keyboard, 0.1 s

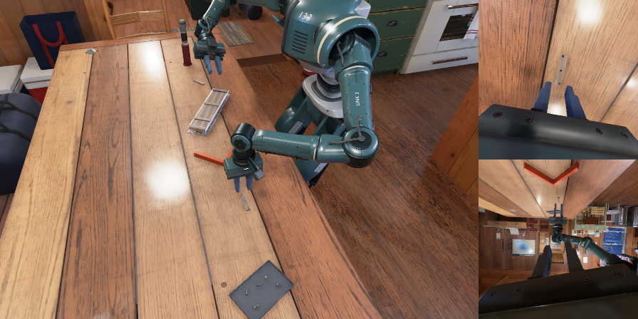R -90 559 1043, 25 34 -91, 91 25 34, 26. L 9 771 673, -1 100 0, -96 -1 -28, 27. Base. Camera 822, 0 69 72, 100 0 0

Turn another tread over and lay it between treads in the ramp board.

L> f9
